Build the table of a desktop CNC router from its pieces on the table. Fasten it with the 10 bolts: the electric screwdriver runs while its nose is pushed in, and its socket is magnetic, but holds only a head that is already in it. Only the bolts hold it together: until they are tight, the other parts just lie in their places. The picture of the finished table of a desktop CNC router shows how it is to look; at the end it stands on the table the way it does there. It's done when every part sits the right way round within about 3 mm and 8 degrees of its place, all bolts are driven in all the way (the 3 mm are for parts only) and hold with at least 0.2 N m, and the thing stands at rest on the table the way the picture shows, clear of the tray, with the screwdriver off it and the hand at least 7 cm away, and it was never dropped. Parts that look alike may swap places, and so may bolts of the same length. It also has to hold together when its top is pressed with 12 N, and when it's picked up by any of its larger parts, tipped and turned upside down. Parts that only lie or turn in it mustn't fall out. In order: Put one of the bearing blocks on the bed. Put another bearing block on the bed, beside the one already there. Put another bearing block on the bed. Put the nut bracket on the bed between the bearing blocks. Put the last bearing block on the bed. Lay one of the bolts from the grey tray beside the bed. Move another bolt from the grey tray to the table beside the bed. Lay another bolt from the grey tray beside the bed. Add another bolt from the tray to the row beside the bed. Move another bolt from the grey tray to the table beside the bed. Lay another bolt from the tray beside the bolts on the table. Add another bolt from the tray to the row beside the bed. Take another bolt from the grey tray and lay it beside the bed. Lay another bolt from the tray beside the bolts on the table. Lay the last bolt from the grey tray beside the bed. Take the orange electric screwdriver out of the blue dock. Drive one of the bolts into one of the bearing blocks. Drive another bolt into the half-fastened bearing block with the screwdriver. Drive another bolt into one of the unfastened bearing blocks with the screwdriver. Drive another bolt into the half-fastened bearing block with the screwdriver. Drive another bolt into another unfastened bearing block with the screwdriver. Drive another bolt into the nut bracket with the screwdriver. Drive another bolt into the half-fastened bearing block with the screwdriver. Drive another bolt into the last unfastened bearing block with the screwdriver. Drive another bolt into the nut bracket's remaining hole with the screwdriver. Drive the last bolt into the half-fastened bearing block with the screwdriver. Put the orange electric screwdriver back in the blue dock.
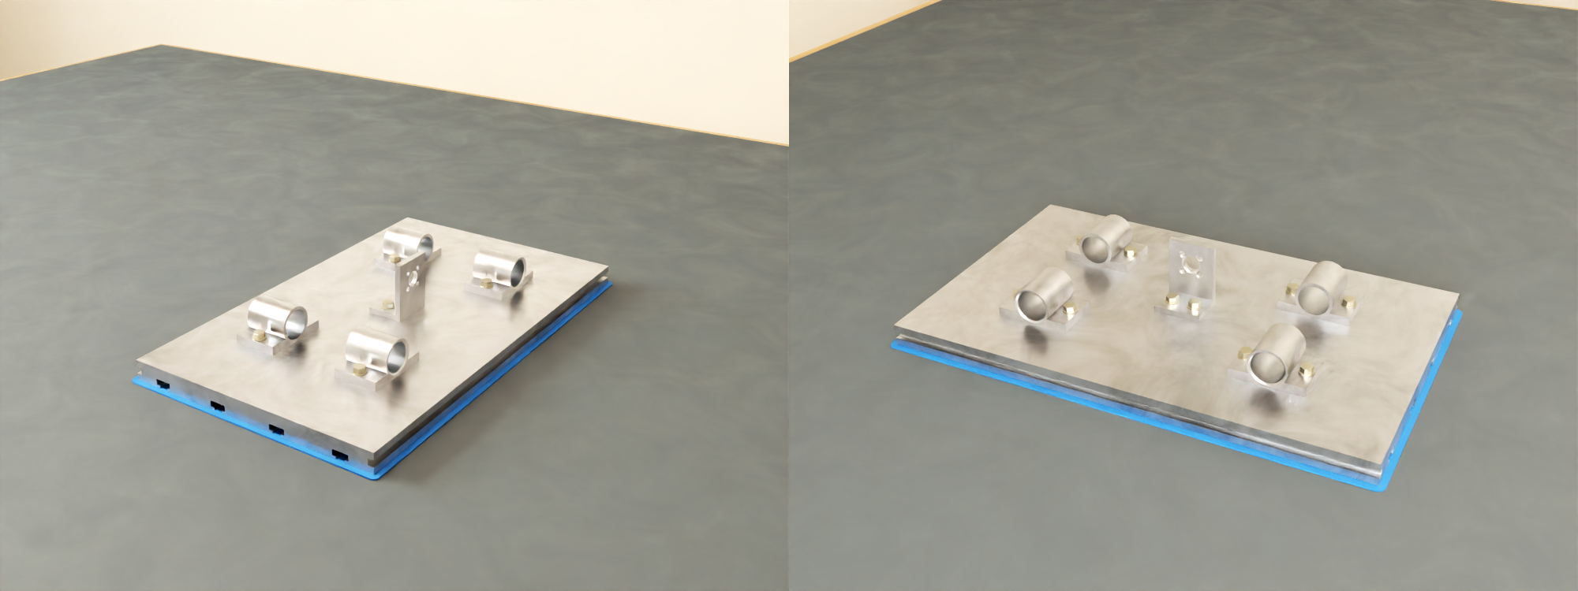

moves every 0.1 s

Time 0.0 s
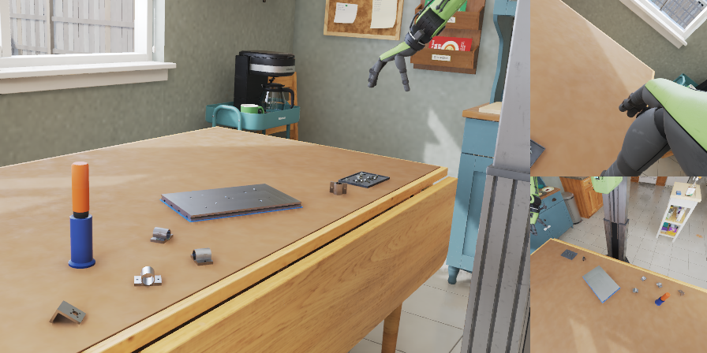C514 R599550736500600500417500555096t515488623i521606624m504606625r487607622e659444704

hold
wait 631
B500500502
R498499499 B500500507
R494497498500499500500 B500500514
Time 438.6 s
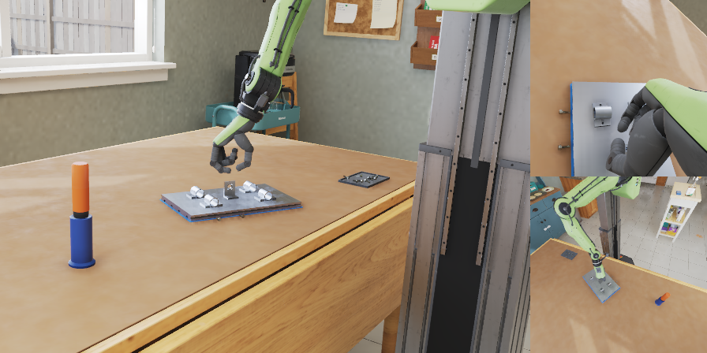C514 R489596620523596485403524508003t518534606i518561608m506543574r490540566e525479649

R509503517500505498500 B500500432
R509503514500504499500 B500500426
R506503510501503499500 B500500422
R504501507501502499500 B500500421
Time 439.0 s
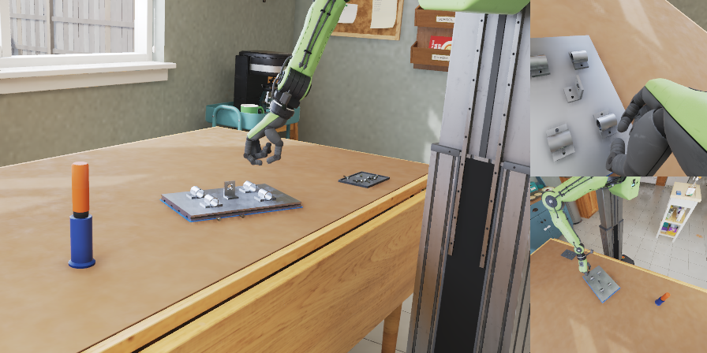C514 R509597649520596480410526534003t518534606i518561608m506543574r490540566e547479665

R504500504 B500500421
B500500423
R500500500 B500500426
R497499497 B500500431
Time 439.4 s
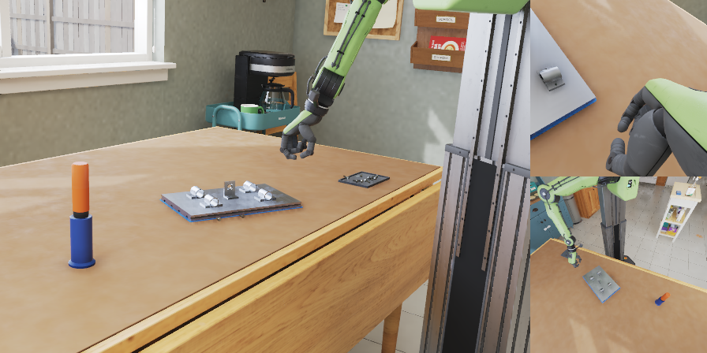C514 R532597669515596476420526554003t518534606i518561608m506543574r490540566e573478676

R494499495500498501500 B500500437
R492498493500497501500 B500500445
R489497493500497501500 B500500454
R486496492500496502500 B500500465
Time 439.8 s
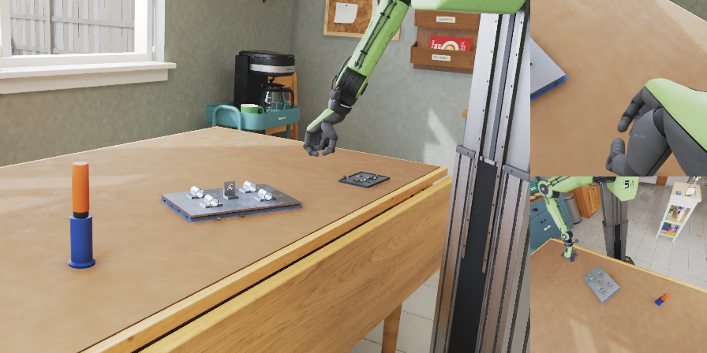C514 R546596677510596474427525563003t518534606i518561608m506543574r490540566e591479680

R484496491501495502500 B500500476
R483495489501495502500 B500500488
R482495489501495502500
R485495491500496502500
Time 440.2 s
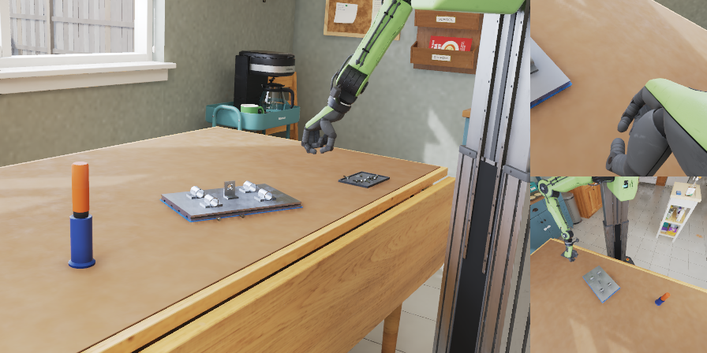C514 R542594675508597476423522560003t518534606i518561608m506543574r490540566e595479681

R490497493500497501500
R495498496500498501500
hold
hold
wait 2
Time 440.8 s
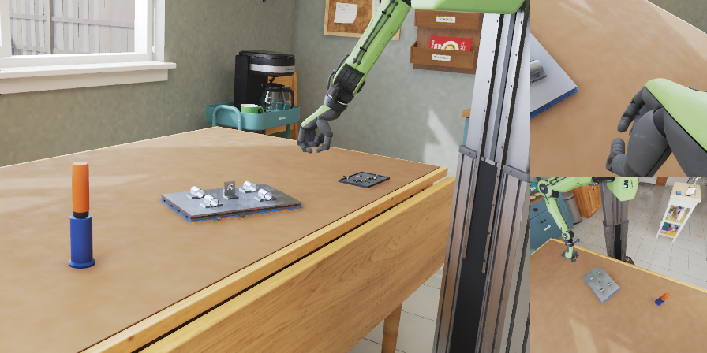C514 R540593673508597476422521558003t518534606i518561608m506543574r490540566e593479681

hold
R500500500
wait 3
R501501502500502500500
R503502506501505500500
R505503510501507500500
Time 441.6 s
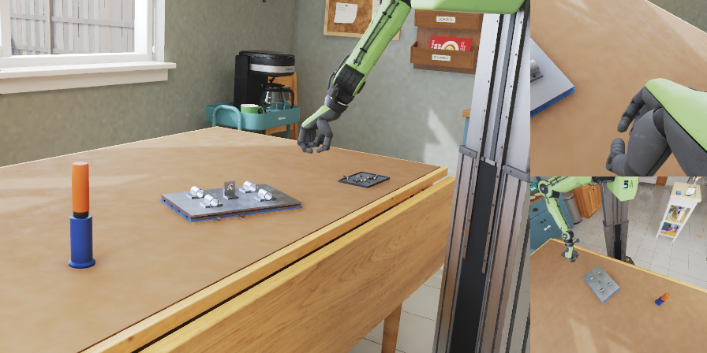C514 R540594674508597476423521560003t518534606i518561608m506543574r490540566e594480680

R506505512502509500500
R508506514502512500500
R510507517502514501500
R513509519502515501500
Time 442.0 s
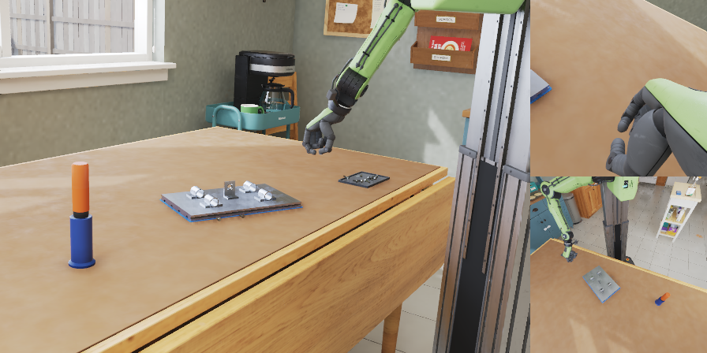C514 R543596680504597477433519572003t518534606i518561608m506543574r490540566e597482679

R515510519503516500500
R516509519503516500500
R517508519503517500500
R519509518503517500500
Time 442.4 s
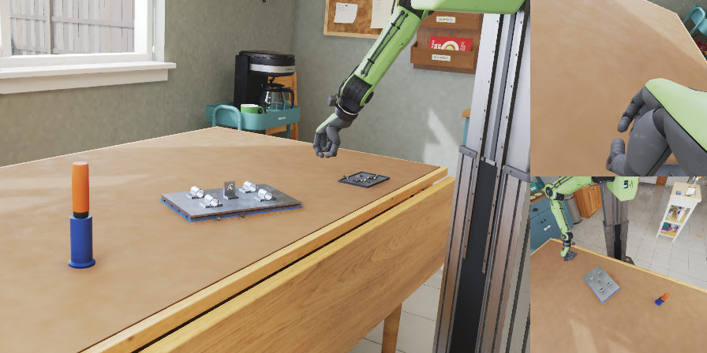C514 R549600689498598480451516586003t518534606i518561608m506543574r490540566e601486676

R519510517503517501500
R520510515503517501500
R523511513503517500500
R525512512503517500500
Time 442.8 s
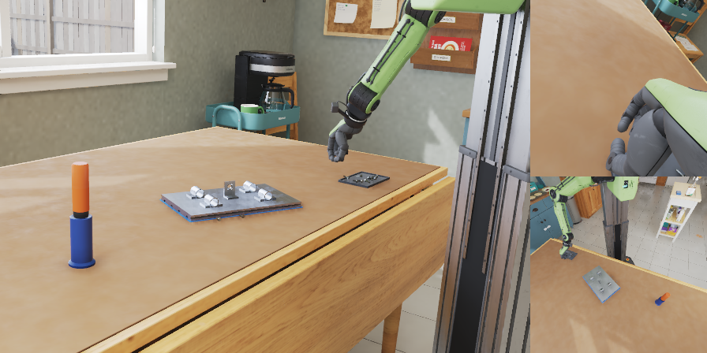C514 R559605697492599486478511597003t518534606i518561608m506543574r490540566e606491673

R524511511503516500500
R524510509503516500500
R524509507503515500500
R522508506503514500500
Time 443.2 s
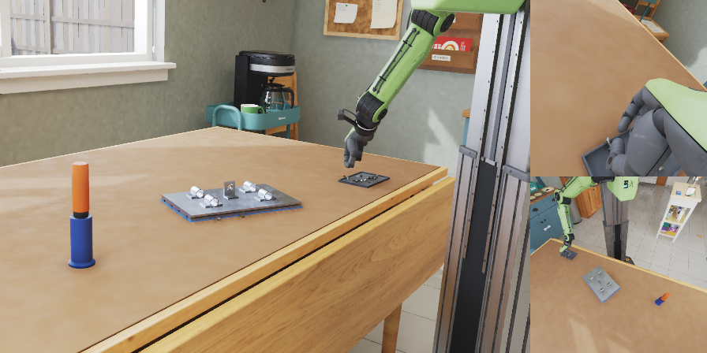C514 R569610702489599493502507600003t518534606i518561608m506543574r490540566e609497668

R521507505503513500500
R519506503503511500500
R517505503502510500500
R514505501502508500500
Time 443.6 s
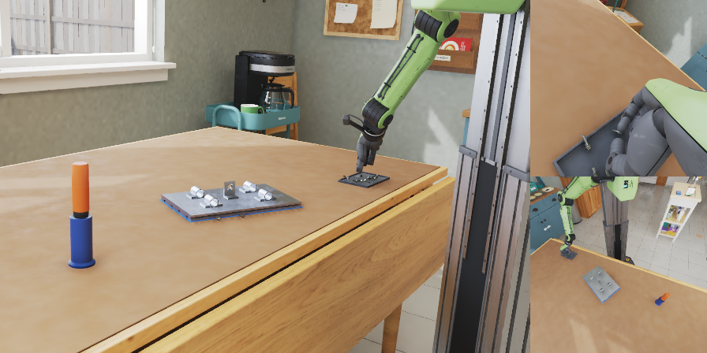C514 R577612704487599499519504598003t518534606i518561608m506543574r490540566e611500665

R512504500502507500500
R509502500501505500500
hold
hold
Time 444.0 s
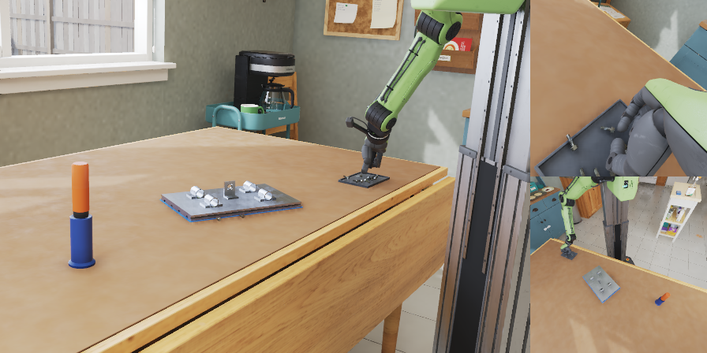C514 R581613704487599501526502597003t518534606i518561608m506543574r490540566e612501664

hold
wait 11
R497503504501500500500
R495505509
R494507511501500500500
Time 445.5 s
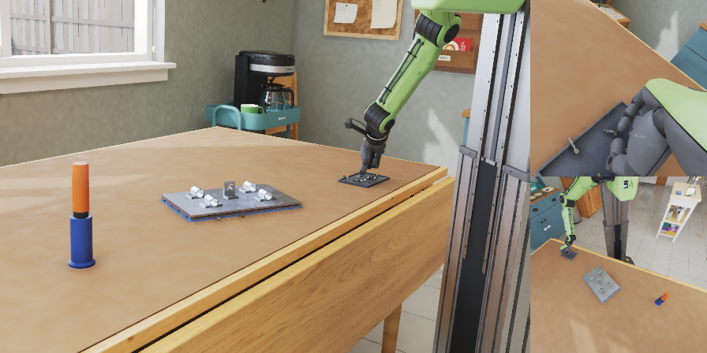C514 R580615706487599502526502597003t518534606i518561608m506543574r490540566e611503663

R494507509501500500500
R496505505
R498504502
R500503501
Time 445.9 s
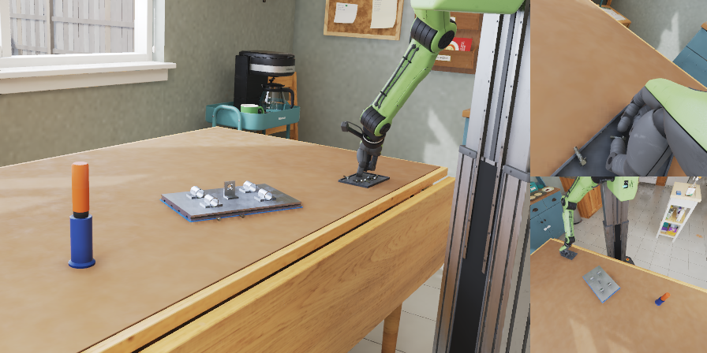C514 R578617709487599503526501597003t518534606i518561608m506543574r490540566e608506662

R500503500
R500503500
R500502500500500500500
hold
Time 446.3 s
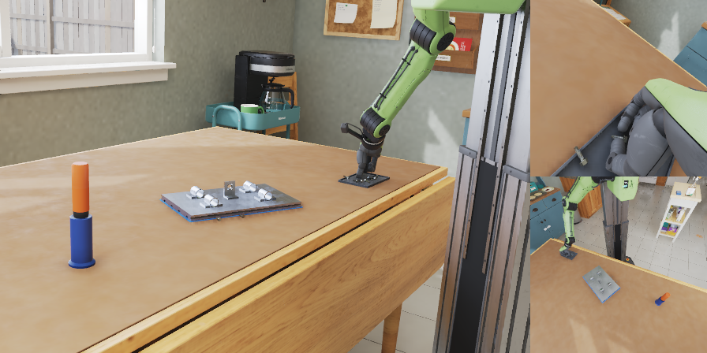C514 R578618709487599503526501597003t518534606i518560607m506543574r490540566e608507661

hold
Ri499501501
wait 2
Rt499499501
Rt500503501i500498501
Rt500504501i501496501
hold
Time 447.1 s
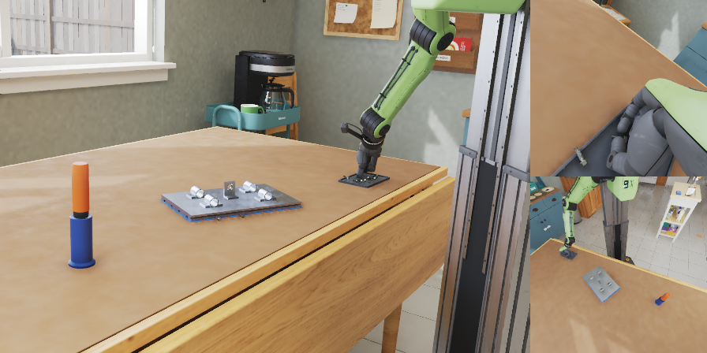C514 R578618709487599503526501597000t518537606i519558608m506543574r490540566e608507661

Ri501495500
Rt500501500i500495500
Rt500501500
Rt500502500i500497500
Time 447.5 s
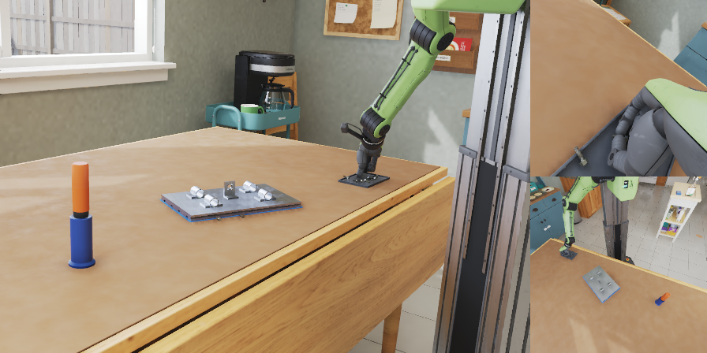C514 R578618709487599502526501597000t518538606i519553608m506543574r490540566e608507661

Rt500499499i500499499
Rt500501498i500498498m500500497r500500497
hold
Rt500503499i500497499m500500497r500500497
